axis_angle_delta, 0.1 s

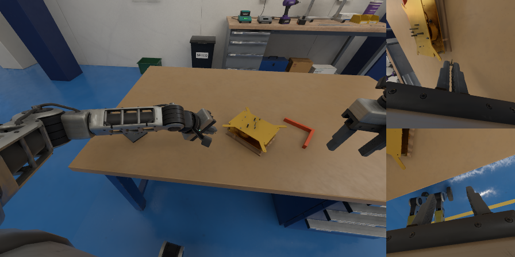R 420 -300 212, 0 0 -100, 0 -100 0, 60. L 512 39 99, 56 -49 -67, -30 63 -72, 6. Base. Head 14 45. Camera 119 19 495, 69 17 -71, 24 -97 0

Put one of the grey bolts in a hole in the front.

right position: 0.0 0.0 0.0
left position: 0.1 -2.2 0.2; rotation: 0.34 -0.69 -0.63 9.3; gripper: 0.0
